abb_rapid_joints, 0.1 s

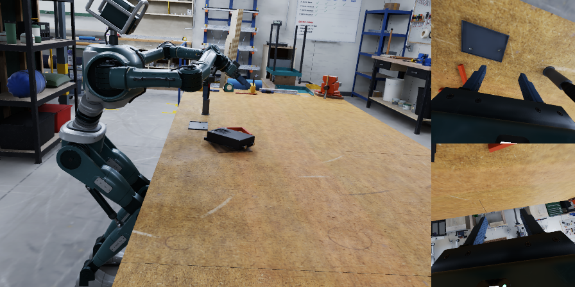R joints 92 13 -76 89 -135 81 -116, 606 23 255, 78 14 -61, -18 98 0, 70. L joints 107 58 -100 107 -81 91 -132, 440 270 142, 0 0 -100, 0 100 0, 70. Torso joints 276. Base. Camera 336 -1716 511, 8 95 -30, 100 -7 6
T_ROB_R: MoveAbsJ [92.3,13.4,-76.2,89.1,-134.9,80.7,-116.3], vmax, fine, tool0;
T_ROB_R: g_MoveTo 69.9;
T_ROB_L: MoveAbsJ [106.9,57.8,-100.4,106.8,-80.5,91.3,-131.8], vmax, fine, tool0;
T_ROB_L: g_MoveTo 70.4;
Set_torso [275.8];
Set_base [0.0,0.0,0.0];

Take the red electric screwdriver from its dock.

T_ROB_R: MoveAbsJ [92.3,13.5,-76.1,89.2,-134.9,80.7,-116.3], vmax, fine, tool0;
T_ROB_L: MoveAbsJ [106.9,57.7,-100.4,106.8,-80.5,91.3,-131.7], vmax, fine, tool0;
Set_base [0.0,1.7,4.2];
